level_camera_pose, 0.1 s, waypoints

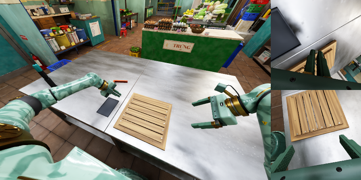R 272 369 208, -54 81 24, 42 1 91, 110. L -121 502 440, 63 77 9, 63 -58 53, 6. Base. Head 23 46. Camera 561, 0 72 70, 100 0 0
R568592302446581524542501591110 L470626360563577509563442553006 B500500500 E500500

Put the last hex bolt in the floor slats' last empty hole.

L476625360557581516577441525000 B500500501 E501500
